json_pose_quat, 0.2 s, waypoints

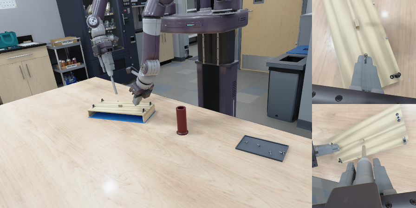R 463 -194 225, 4 29 -96, 21 -94 -28, 35. L 443 -34 82, 0 -59 -81, -100 1 -1, 2. Base. Camera 1031 803 487, -59 -70 -39, -73 67 -10
{"right": {"position": [0.463, -0.194, 0.225], "rotation": [0.145, -0.984, -0.102, -0.035], "gripper": 0.035}, "left": {"position": [0.443, -0.034, 0.082], "rotation": [0.218, 0.670, -0.675, 0.221], "gripper": 0.002}, "base": [0.000, 0.000, 0.000]}

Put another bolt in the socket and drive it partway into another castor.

{"right": {"position": [0.451, -0.157, 0.241], "rotation": [0.214, -0.974, -0.065, -0.033], "gripper": 0.000}, "left": {"position": [0.439, -0.002, 0.101], "rotation": [0.225, 0.668, -0.673, 0.224], "gripper": 0.000}}
